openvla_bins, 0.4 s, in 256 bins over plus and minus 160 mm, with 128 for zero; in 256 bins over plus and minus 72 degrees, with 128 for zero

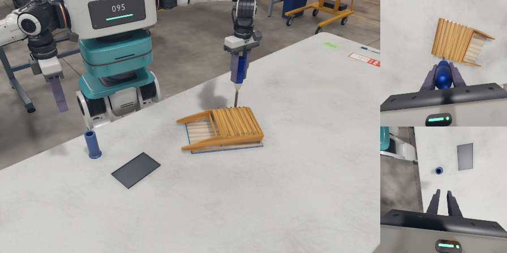R -390 -66 934, 0 78 63, 51 54 -67, 22. L 186 -191 1179, 0 78 63, -84 34 -42, 37. Base. Camera 809, 0 -77 -63

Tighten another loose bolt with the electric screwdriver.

128 128 128 128 128 128 44 127 129 127 128 128 128 54 128 128 128
